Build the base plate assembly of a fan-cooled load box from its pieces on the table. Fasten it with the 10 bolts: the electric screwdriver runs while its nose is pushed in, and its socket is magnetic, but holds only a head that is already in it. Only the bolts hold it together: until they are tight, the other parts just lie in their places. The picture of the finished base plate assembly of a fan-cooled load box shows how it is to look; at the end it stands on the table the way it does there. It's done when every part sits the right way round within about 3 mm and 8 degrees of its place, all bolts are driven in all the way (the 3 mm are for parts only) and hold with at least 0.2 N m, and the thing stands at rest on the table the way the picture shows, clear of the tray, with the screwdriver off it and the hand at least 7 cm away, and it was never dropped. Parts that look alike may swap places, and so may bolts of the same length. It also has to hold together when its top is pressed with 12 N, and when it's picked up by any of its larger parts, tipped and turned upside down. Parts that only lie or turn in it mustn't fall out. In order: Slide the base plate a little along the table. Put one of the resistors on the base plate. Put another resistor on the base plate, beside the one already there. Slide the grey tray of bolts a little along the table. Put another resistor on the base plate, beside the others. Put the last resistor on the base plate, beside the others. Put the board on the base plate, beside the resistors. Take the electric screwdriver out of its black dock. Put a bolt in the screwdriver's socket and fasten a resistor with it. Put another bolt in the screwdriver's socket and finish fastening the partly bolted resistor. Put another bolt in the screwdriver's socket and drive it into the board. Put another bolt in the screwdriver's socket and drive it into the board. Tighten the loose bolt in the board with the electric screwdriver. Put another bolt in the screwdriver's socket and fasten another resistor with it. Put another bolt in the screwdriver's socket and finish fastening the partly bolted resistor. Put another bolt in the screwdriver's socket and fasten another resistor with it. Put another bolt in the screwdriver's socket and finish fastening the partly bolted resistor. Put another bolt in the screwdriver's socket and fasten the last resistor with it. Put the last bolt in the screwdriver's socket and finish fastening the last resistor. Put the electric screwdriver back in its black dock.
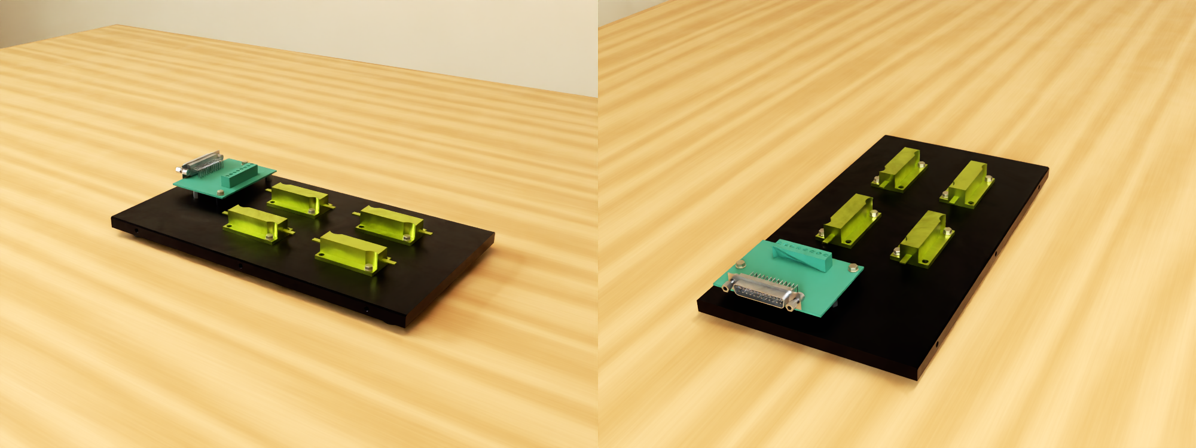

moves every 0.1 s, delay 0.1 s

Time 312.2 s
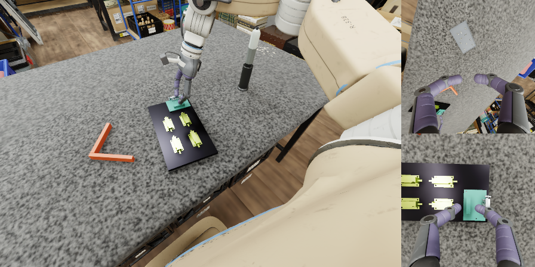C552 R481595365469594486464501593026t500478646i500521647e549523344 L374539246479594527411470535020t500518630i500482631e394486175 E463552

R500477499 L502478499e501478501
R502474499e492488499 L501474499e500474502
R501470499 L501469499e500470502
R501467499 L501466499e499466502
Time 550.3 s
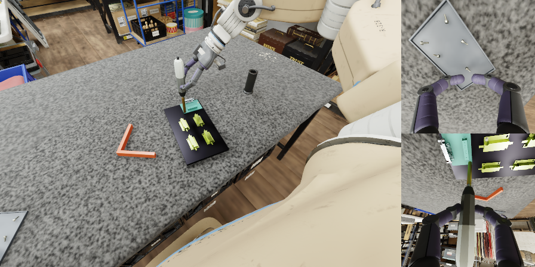C552 R485588372435575484524500403020t500481646i500517644e571525344 L367623251501600501584500446011t500514630i500486631e371531201 E463552

Ri500456472
Rt500534481
hold
hold
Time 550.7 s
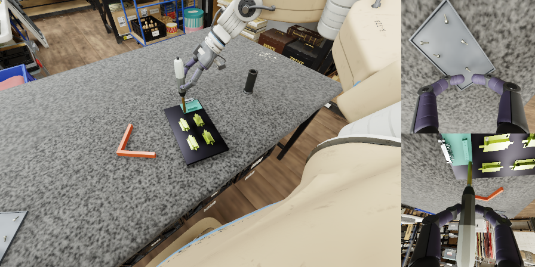C552 R485588373435575484524500403020t500482646i500518645e571525344 L367623251501600501584500446011t500514630i500486631e371531201 E463552

hold
R502502498 L501501500
R502501498 L502504500
R501497499 L502506500
R500494499 L502507500
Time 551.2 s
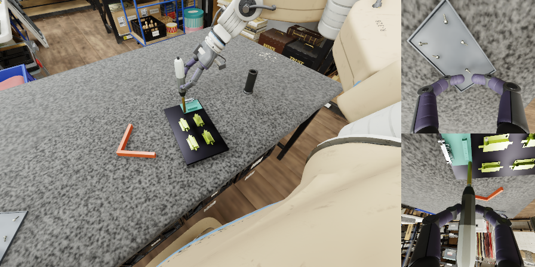C552 R485587372435575484523500403020t500482646i500518645e572525344 L367624251501600501584500446011t500514630i500486631e371532201 E463552

R499491499 L502507500500499501500
R499487499 L502505500
R500485499i500455471 L501502499
R501488499 L501500498500500500500
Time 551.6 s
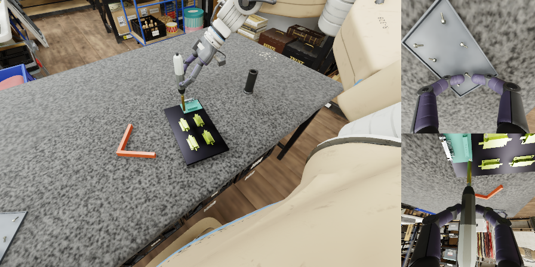C552 R485584372436575484523500403020t500482646i500518646e571524343 L368627251500600501585501447011t500514630i500486631e371533202 E463552

hold
R500496499
hold
hold
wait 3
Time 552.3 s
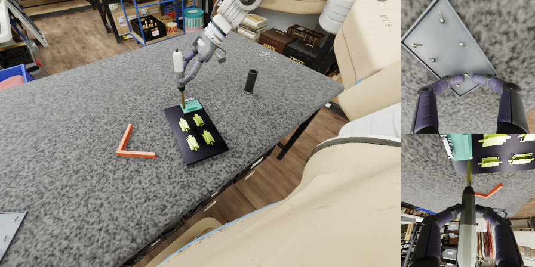C552 R485582372436575484523500403020t500482646i500518646e571522343 L368627251500600501585500447011t500514630i500486631e371533202 E463552

L500500499
L500501499
L500502499
L501502499
L501502499
